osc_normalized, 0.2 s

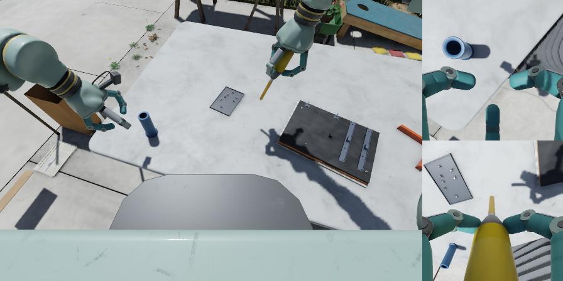R 567 -199 991, -3 17 -99, -98 -17 0, 28, tips 0 -23 132, 19 10 132, -19 10 132. L 420 261 935, 7 -35 -94, -61 -76 23, 44, tips 0 30 133, 26 -15 133, -26 -15 133. Base. Head 0 59. Camera 95 1 1367, 52 0 -86, 0 -100 0

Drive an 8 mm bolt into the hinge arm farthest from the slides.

[0.067, -0.253, -0.064, -0.057, 0.050, -0.449, 0.81, 0.000, -0.006, 0.006, 0.000, 0.006, 0.006, 0.000, 0.000, 0.000, -0.084, 0.205, 0.008, 0.216, 0.063, 0.070, 0.38, 0.000, 0.000, 0.000, 0.000, 0.000, 0.000, 0.000, 0.000, 0.000, 0.000, 0.000, 0.000, 0.000, 0.000]
